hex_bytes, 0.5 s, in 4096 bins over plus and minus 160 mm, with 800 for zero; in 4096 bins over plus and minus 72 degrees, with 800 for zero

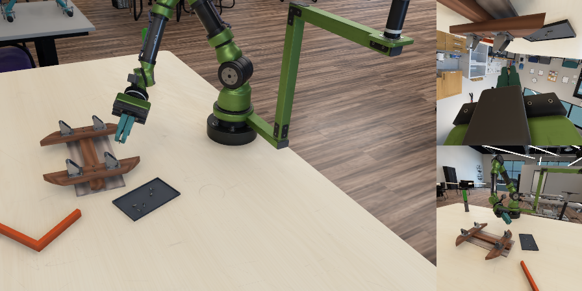R -240 551 900, -15 39 -91, 95 31 -2, 6. Camera 674, 2 54 84, 100 -3 0

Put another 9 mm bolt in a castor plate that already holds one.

A137F886B89E71C95CFFE
